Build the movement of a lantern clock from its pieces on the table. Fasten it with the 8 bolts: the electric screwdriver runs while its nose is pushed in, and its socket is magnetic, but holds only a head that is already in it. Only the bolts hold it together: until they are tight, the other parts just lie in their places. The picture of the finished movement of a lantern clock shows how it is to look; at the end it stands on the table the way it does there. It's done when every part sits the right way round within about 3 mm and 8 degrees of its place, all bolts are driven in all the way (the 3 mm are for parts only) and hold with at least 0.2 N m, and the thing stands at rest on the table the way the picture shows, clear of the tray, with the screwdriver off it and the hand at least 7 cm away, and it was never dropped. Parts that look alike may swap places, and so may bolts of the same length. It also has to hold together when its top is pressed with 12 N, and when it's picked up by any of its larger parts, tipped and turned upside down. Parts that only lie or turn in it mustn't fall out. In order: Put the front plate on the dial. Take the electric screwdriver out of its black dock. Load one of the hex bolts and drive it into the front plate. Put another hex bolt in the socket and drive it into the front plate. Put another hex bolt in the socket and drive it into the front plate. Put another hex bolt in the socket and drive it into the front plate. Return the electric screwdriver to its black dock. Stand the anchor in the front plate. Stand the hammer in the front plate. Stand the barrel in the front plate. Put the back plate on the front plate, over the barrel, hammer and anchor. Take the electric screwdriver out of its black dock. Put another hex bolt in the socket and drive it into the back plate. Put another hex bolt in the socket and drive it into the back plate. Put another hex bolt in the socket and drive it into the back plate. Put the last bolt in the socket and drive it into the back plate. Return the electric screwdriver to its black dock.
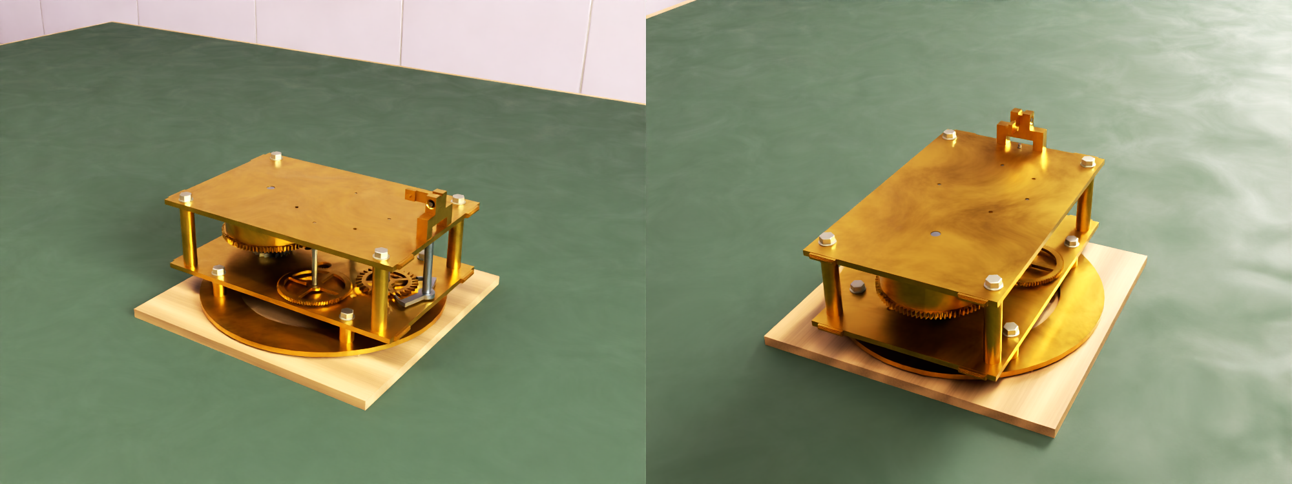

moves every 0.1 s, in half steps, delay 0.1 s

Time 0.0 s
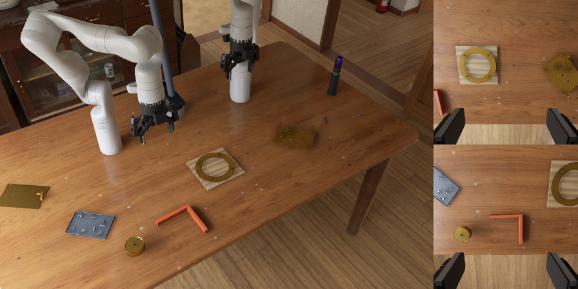C544 R456715470502600499584499554085e380639497 L521705542499600501585501553085e534625621

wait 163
R498502498500502500493 L504502499500498500490
R489510498500514500500 L516512499500490500500
R477520494500530500479 L533526501500478500470
R462532490500548500500 L555544501500464500500
R449542486500562500487 L573554503500454500477
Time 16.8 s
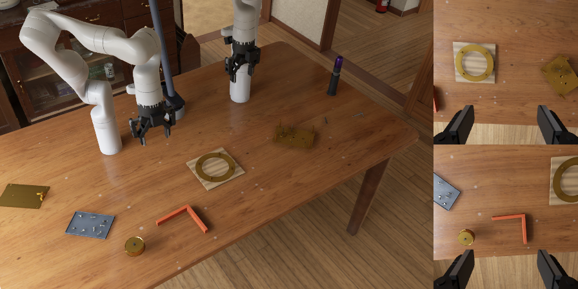C544 R452718469502600499591499541064e378637500 L526709542499600501578501562055e535625621

R445548484500570498500 L585560503500448500500
R443552485500572498490 L583560503498446500487
R441550485500574500500 L583562503498446500500
R439548485500574500495 L584562505500446500500
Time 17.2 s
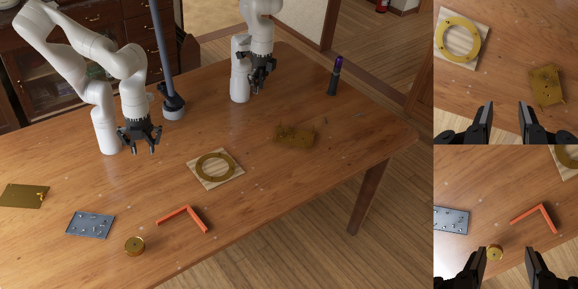C544 R440729465501600498600499490039e373633508 L543721543498600500549501587026e537625620

R441550485500572498500 L586564505500446500497
R441552485500572498500 L583564503498446500500
R441552487500572500500 L583568501498446498500
R441552487500572500500 L581568501500446498500
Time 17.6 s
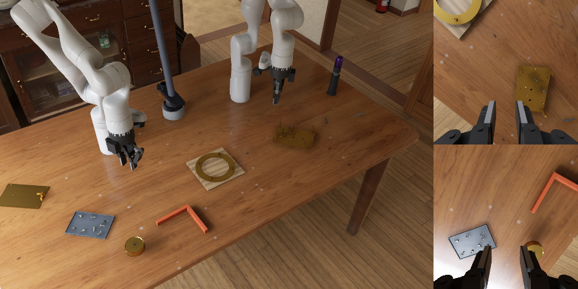C544 R427740462500600498580499440032e372631514 L562735544498600499512501599022e542627614

R441554485500574500500 L581566501500444500500
R443552483498574498503 L585564499498444500500
R445552484498572498500 L587564502500446498500
R445550484500572500496e493504491 L586564505500448498500
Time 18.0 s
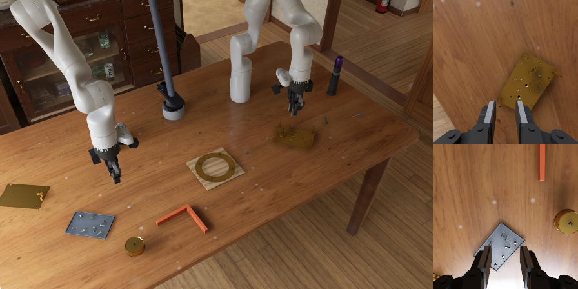C544 R414751459499600499537499407035e372631515 L579749545498600499471500596022e550631604

R445552484500572500500 L582560503498448498500
R443552483500572500500 L575556502498452500500
R443552483498572500500 L553548500500466500500
R441552483498572500500 L528538500500482498500
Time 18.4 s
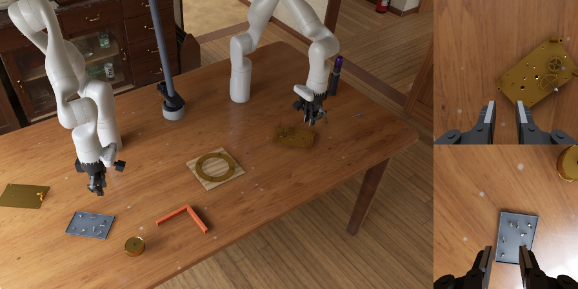C544 R401762457499600500485500401030e371633510 L596762546499600499439500579022e558636595

R443550483498570500500 L508520499500494498500
R447546486500566500500
R460534490500552502500
R473524494498536502500 L500500500
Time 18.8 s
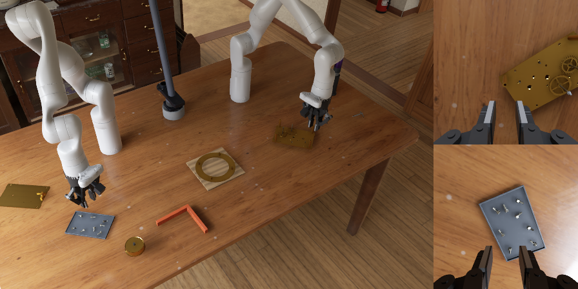C544 R390773454499600500439500421030e370636505 L598766546499600499435501576022e559637594

R487514496
R496504501498504500500
R500498500500500500500
R500498500
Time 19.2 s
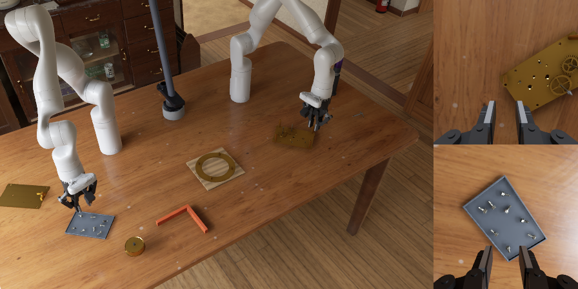C544 R387775454499600500430499428030e370636505 L598766546500600499435501576022e559637594

hold
hold
hold
hold
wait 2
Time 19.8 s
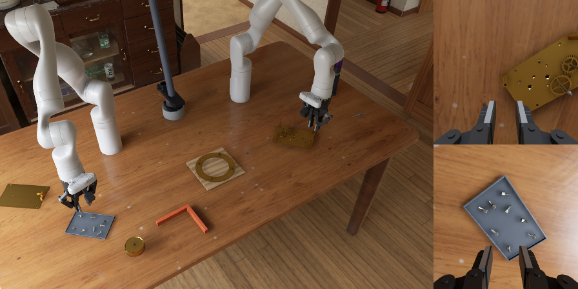C544 R387775454498600500430499428030e370636505 L598766546500600499435501576022e559637594

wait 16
L498506500
L498520498
L498540498
L498556498e513520470
L498564498498500500503
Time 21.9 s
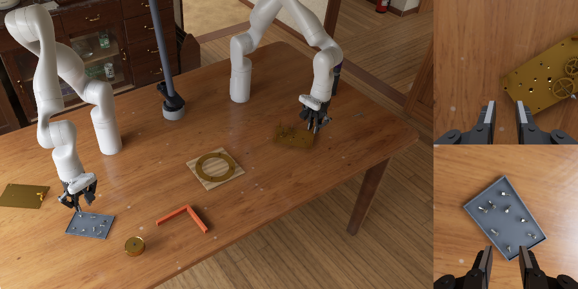C544 R387775454498600500430499428030e370636505 L598771546499600499435501576022e561640590

L500562498
L502552500500500500497
L500546500
L500542498500500498493
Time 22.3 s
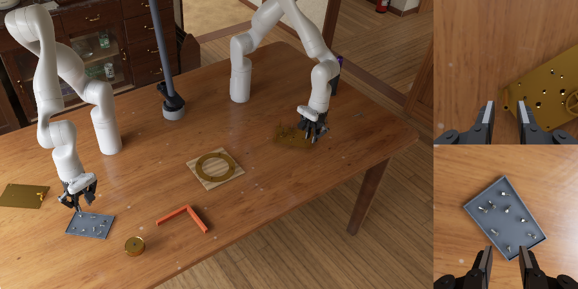C544 R387775454498600500430499428030e370636505 L598784545499600499435500576025e565645584

L500536500
L498526500
hold
hold
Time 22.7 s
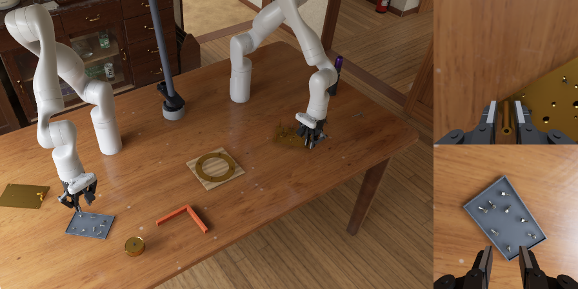C544 R387775454498600500430499428030e370636505 L597791546500600499435501576018e567648581

L502498498
hold
L500500500500500500482
hold
hold
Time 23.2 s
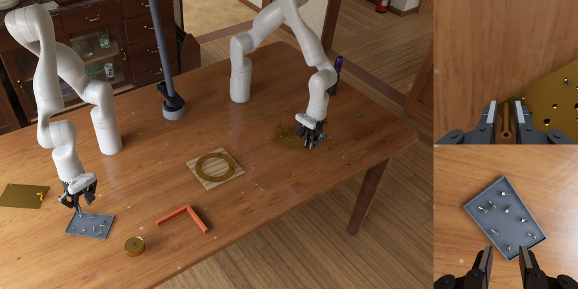C544 R387775454498600500430499428030e370636505 L598791545500600499435501576012e567648581

L500500500
hold
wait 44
L500488500
L500472502
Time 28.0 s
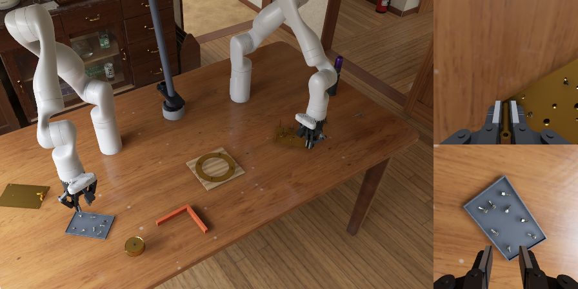C544 R387775454498600500430499428030e370636505 L598790545500600498435501576008e567648582

L488450500500496502500
L467430493503490504500
L437442488503484504500
L413468487502476502500e429478499
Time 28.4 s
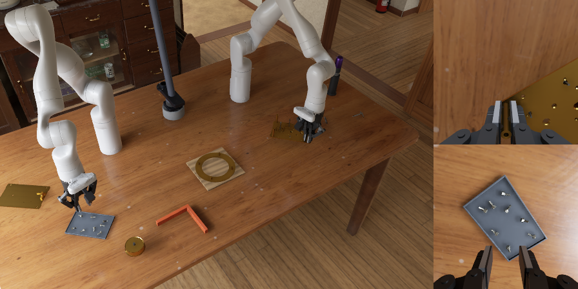C544 R387775454498600500430499428030e370636505 L591779544500600497430502572008e559641587

L397490490504472501500
L395488486502470500500
L397486486502470502500
L395490490505472503500
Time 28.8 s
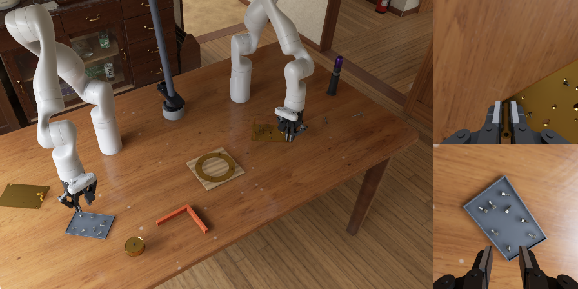C544 R387775454498600500430499428030e370636505 L569777542501600497416502555008e543638586

L397488488503472504500
L397490488503472504500
L399488488503472504500
L399488490503472504500
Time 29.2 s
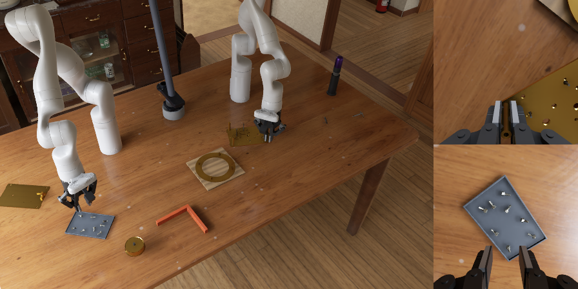C544 R387775454498600500430499428030e370636505 L547776539501600499407502536008e530636587

L403488487501472504500
L403490489501474504500e438500506
L403490487501474504500
L402492485500474502500
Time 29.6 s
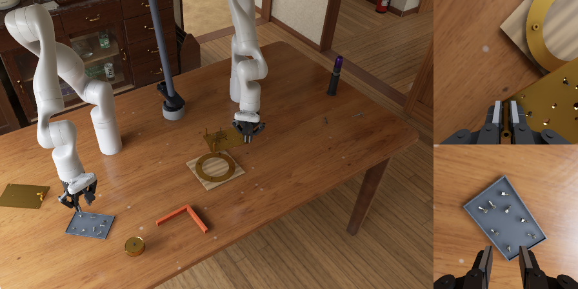C544 R387775454498600500430499428030e370636505 L527774537501600499401501516008e516637588

L415492485500476502500
L436492492501482504500
L461492494501488504500
L482496499
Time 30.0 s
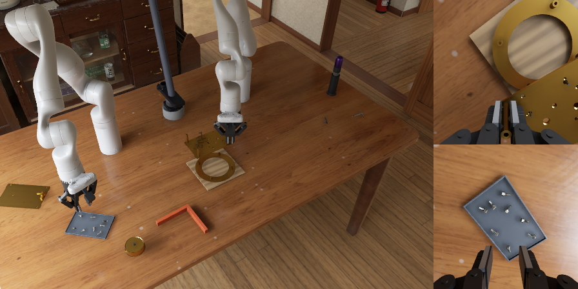C544 R387775454498600500430499428030e370636505 L512773535502600499400502502008e508638589

hold
hold
L500494500499500504500
hold
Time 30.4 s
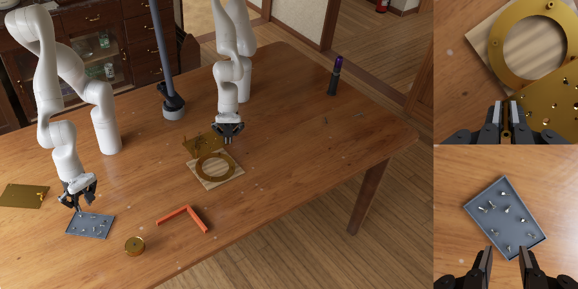C544 R387775454498600500430499428030e370636505 L512773535502600499400502502008e508638589

hold
hold
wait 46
L505500491
L515506477499498504500
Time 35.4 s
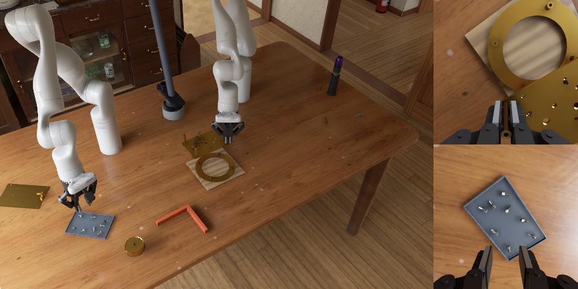C544 R387775454498600500430499428030e370636505 L512773534502600499400502502008e508638589

L530514457501498506500
L539520439501498508500
L539530437
L527540453
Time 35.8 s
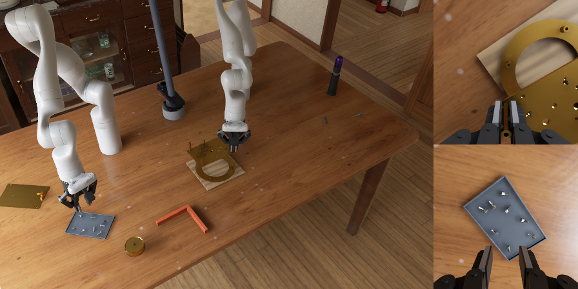C544 R387775454498600500430499428030e371636505 L519778523500600499400500501008e512644578

L512544476
L505538491
L500526498499500504500
hold
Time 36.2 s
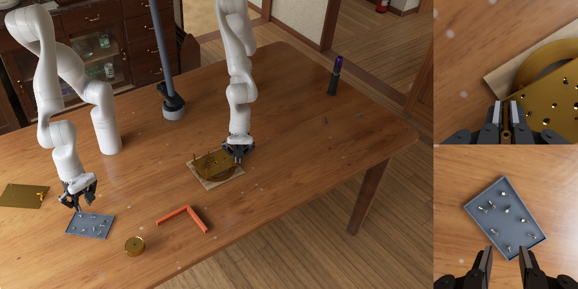C544 R387775454498600500430499428030e370636505 L521787520500600499400500501008e512649571

hold
hold
L500496500
hold
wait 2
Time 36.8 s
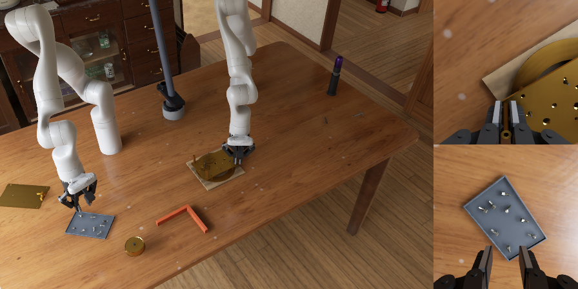C544 R387775454498600500430499428030e370636505 L521787520500600499400500500008e513649571

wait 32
L498498500
L498502502
L498504502
L498502500
L498500498
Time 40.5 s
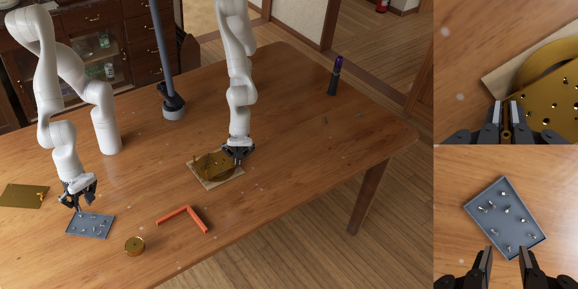C544 R387775454498600500430499428030e370636505 L521788520500600499400500500008e512650570

hold
hold
L500498500
hold
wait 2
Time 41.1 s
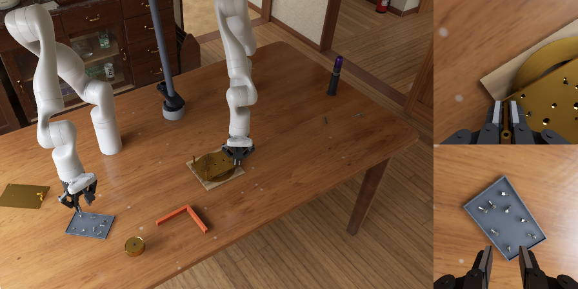C544 R387775454498600500430499428030e370636505 L521789520499600499400499500008e513650570

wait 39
L500502500500500500514
L500502500500500500509
hold
hold
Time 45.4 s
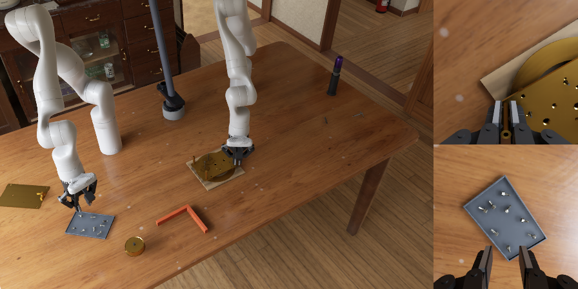C544 R387775454498600500430499428030e370636505 L521789520500600499400500500018e512650570

hold
hold
hold
L500488502
L498472502
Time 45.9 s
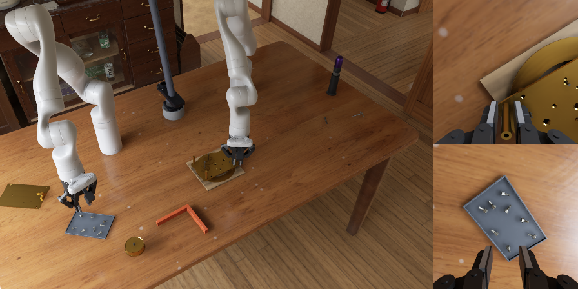C544 R387775454498600500430499428030e370636505 L521788521499600499400499500018e513650570

L500458498
L500454500502500500508
L502444500
L500434500500500500512
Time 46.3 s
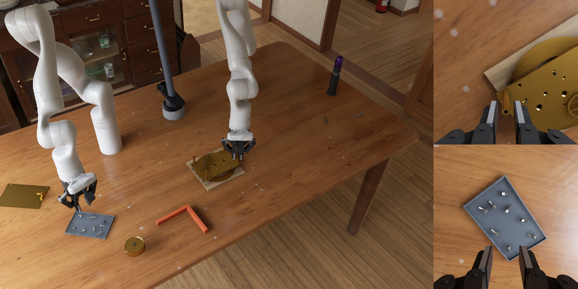C544 R387775454498600500430499428030e370636505 L521778521499600499400499500025e513645576

L500438500
L498454502
L498474502
hold
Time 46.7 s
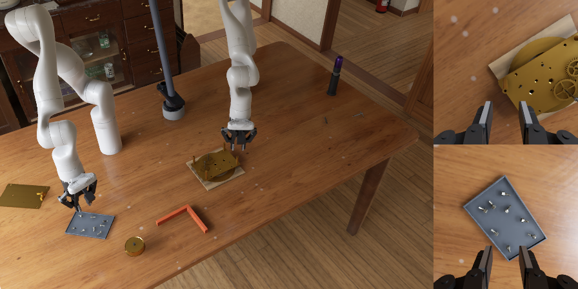C544 R387775454498600500430499428030e370636505 L521768521499600499400499500030e514641582

hold
hold
hold
L500500500
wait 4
